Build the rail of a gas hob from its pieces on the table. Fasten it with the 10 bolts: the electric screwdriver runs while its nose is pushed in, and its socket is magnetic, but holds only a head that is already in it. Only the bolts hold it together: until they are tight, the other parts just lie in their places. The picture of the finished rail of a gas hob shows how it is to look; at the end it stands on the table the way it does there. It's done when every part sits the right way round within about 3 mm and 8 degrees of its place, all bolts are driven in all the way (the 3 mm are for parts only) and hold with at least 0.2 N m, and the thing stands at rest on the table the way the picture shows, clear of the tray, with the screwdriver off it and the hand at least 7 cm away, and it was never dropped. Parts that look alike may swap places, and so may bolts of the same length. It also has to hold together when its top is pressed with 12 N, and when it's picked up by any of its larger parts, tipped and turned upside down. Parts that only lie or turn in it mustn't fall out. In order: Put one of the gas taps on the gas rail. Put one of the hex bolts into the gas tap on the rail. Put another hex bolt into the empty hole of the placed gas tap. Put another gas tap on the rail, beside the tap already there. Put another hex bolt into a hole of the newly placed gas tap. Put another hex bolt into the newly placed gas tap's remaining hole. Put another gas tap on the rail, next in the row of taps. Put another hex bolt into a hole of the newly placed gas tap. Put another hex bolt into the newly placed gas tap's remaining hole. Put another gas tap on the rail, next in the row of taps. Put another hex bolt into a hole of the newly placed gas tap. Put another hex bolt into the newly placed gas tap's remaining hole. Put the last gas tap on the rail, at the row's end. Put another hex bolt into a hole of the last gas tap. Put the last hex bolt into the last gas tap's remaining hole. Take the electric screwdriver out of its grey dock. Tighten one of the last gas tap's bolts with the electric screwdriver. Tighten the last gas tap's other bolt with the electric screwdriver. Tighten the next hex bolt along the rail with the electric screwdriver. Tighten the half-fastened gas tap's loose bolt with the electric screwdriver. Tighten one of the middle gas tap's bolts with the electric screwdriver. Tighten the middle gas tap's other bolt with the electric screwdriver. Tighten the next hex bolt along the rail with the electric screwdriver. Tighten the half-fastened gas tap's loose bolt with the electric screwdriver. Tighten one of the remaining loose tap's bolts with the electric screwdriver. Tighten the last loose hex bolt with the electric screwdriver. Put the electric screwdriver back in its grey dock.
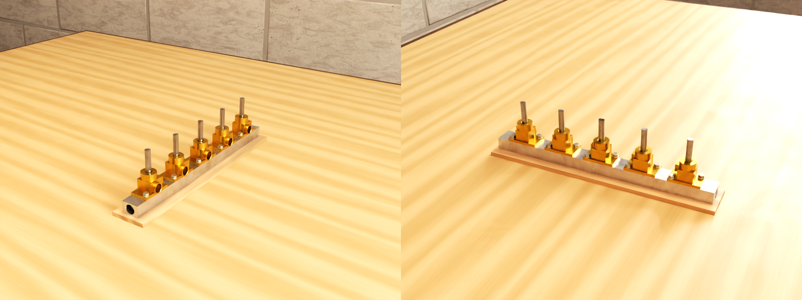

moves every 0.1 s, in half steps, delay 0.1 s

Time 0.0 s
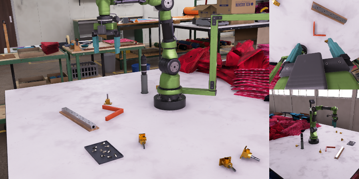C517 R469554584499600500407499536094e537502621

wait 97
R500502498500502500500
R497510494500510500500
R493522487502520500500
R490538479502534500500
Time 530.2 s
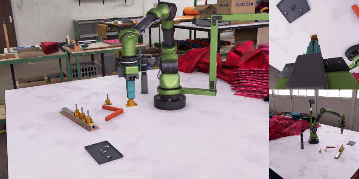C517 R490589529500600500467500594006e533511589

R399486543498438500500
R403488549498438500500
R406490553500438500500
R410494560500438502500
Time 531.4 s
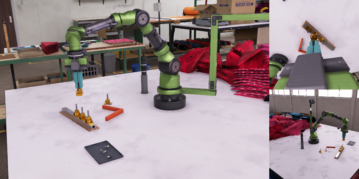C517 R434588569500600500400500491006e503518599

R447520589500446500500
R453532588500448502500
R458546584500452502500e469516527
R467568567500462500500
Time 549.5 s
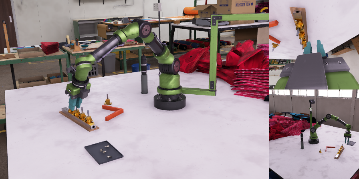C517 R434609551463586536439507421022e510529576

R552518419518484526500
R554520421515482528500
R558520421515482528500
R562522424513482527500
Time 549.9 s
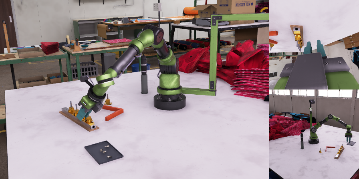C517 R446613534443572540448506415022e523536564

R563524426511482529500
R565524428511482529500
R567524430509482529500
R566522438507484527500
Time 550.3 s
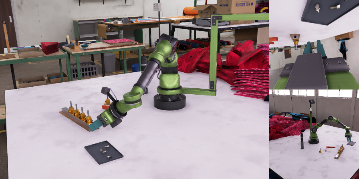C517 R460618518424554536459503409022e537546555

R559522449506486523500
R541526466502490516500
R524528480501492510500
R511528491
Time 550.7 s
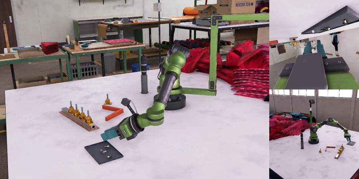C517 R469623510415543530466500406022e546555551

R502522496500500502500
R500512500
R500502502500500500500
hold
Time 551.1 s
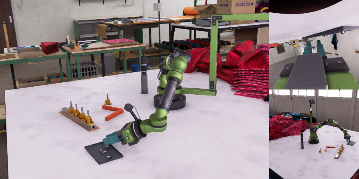C517 R470626510415542530466500406022e546557550

R500500500
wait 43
R500500500500500500491
hold
hold
hold
hold
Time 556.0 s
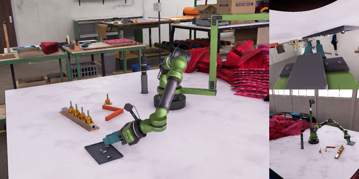C517 R470626510415542530467500406013e546557550

R498506498
R498512496
R498514496
R500512498
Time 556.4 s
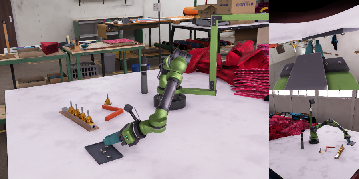C517 R469628510415542530467500406013e546559549

R500510500
R500508500
R500506500
hold
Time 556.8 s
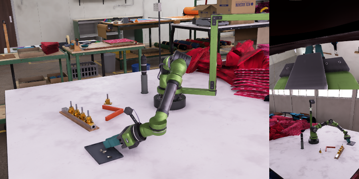C517 R469630509415542530467500406013e546560549

hold
R500500500500500500487
hold
hold
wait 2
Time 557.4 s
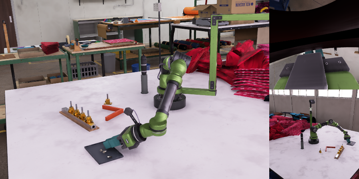C517 R469630509415542530467500406008e546560549

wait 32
R500498500
R500488500
R500474502
R498452504500500498500
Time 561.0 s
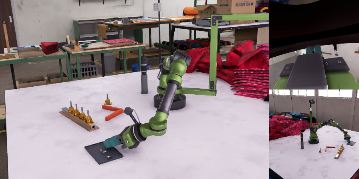C517 R469628509415542530467500406008e546558550

R491434507500502496500
R476426518499506488500
R457430532500512478500
R439446546499516472500
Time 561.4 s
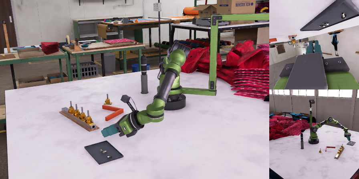C517 R466615512418548532464502407008e542546554

R430460558497516468500
R428466563495516465500
R431468566493516465500
R435472568491516465500
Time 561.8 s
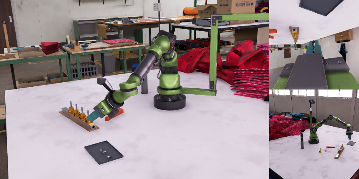C517 R451606525437566540455510411008e526537562

R437478572489514465500
R438482576487514467500
R440484579485514466500
R444488581483514468500
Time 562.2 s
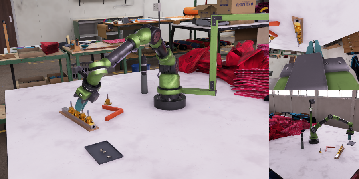C517 R438601541460583539448515416008e512532572

R448492583481514468500
R452498584479512470500
R453502588477512472500
R457506588476512474500
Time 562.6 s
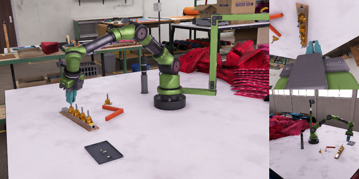C517 R427600559484594529444516419008e498530584

R459510591474512475500
R463516591472512477500
R467518589470512479500
R471520590470512481500
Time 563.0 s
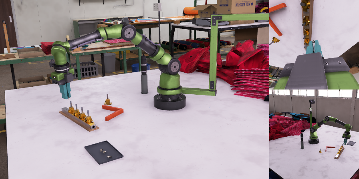C517 R418603578504599510439511421008e487532599

R475524588469512483500
R483536575475510488500
R488546557481508492500
R495556536488504495500
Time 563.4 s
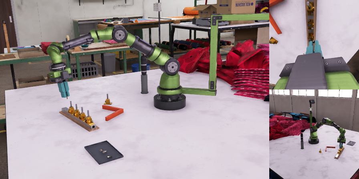C517 R414609595515598490434502425008e480537612

R498558520494502497500
R499548506
R500532504
R500516502
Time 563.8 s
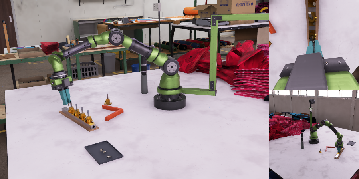C517 R413620599517597485433500426008e477540614

hold
hold
hold
hold
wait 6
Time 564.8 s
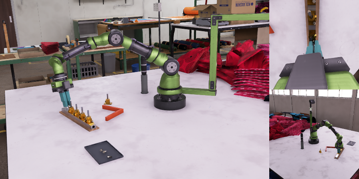C517 R413621599517597485433500426008e477540614

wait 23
R498504500
R498512500
R500518500
R500514500
R500510500
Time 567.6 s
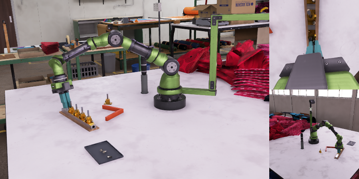C517 R413624599517597485433500426008e476542614

R500508500
R500508502
R500506502
R500506500
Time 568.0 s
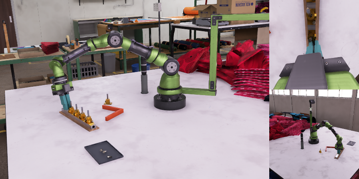C517 R413625599517597485433500426008e476542614

R500506500
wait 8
R500500500
R498496498
hold
hold
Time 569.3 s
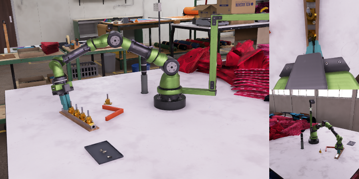C517 R413625599517597485433500426008e476542614

R500502500
R500504500
R500506500
R500508500
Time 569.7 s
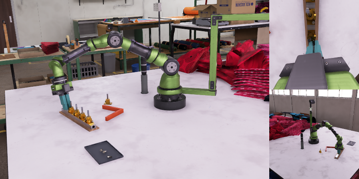C517 R413625599517598485433500426008e476543614

hold
hold
hold
hold
hold
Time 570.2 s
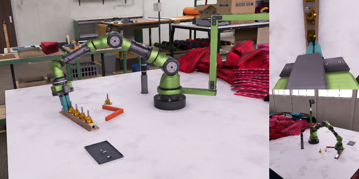C517 R413626599517597485433500426008e476543614

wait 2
R500500500500500500514
R500500500500500500504
hold
R500492500
R500484500500500500510
R498474502
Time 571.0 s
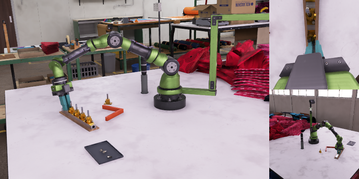C517 R413624599517597485433500426012e476542614

R496470504
R496470504
R496476504
R498486502
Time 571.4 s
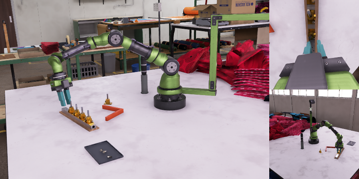C517 R412618600517598485433500426022e477541614

hold
hold
hold
hold
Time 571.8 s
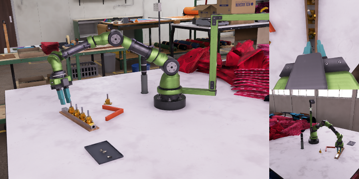C517 R412618600517598485433500426022e477541614

hold
hold
hold
hold
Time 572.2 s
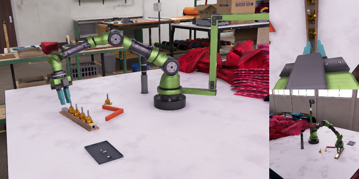C517 R412618600517598485433500426022e477541614

hold
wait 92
R500492500
R500482500
R499470488500504500500
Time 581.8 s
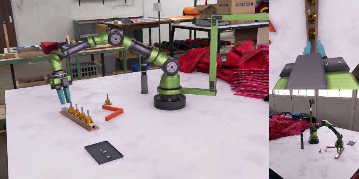C517 R412616600517598485433500426022e477540614

R501462470502508500500e510490479
R503462444504512502500
R510468419504518502500
R515474405504522502500
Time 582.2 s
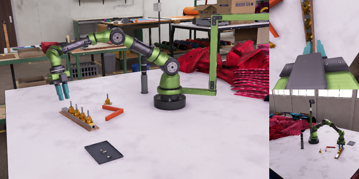C517 R413609589514598486426501432022e480537608

R520474401504522502500
R525478404504522502500
R527482404502522504500
R529486404502522504500
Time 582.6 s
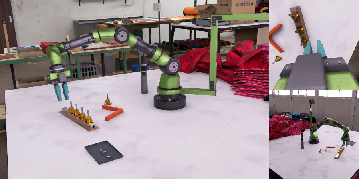C517 R418604568509599486416500446022e486535599

R531490405500522502500
R535494405500522502500
R541498406500524502500
R547506406498524502500
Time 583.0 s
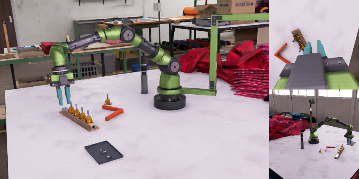C517 R425602547505599485408499460022e491534590

R549512410498522502500
R553518413496522502500
R556524417496522500500e538500459
R556526421496522500500
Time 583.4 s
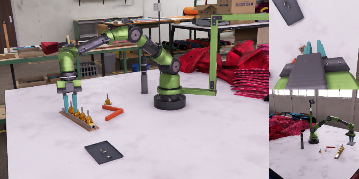C517 R437606529501598482403497476022e499533581

R558528423496520500500
R560532423494520499500
R564534424494520499500
R567536428494520497500
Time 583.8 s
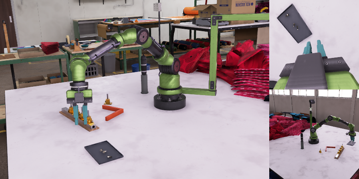C517 R449613512499598479400497491022e506534574

R569538432492520497500
R566538440492518497500
R563534446494516497500
R550532459496514498500
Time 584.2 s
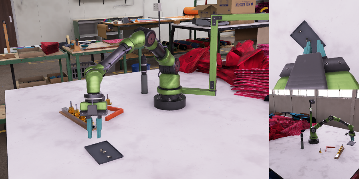C517 R464621499497597474400499505022e513536568

R535532473496510498500
R517530488
R509526495
R502518498
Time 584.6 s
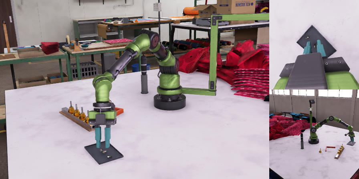C517 R469627495497596473400500510022e515539565

hold
R500502500
R500500500
hold
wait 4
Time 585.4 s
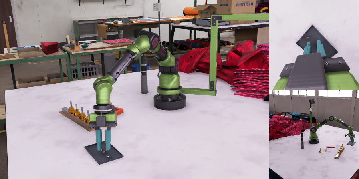C517 R469628495497596473400500509022e515539565

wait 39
R498504500
R496510502
R496514502
R498512502
R498510500
